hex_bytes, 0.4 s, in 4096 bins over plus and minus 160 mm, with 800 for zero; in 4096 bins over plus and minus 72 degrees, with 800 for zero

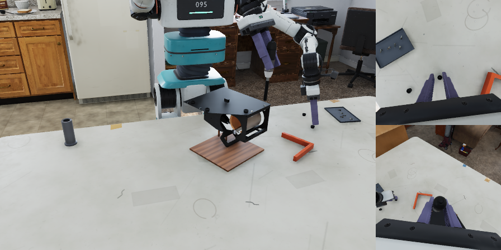R 273 319 1019, 38 84 -39, -72 0 -69, 30. L 535 622 1220, 23 97 -6, -28 1 -96, 27. Base. Camera 659, 0 47 88, 100 0 0

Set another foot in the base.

8088017FD800800800FE37FE814822800800800CA8800800800
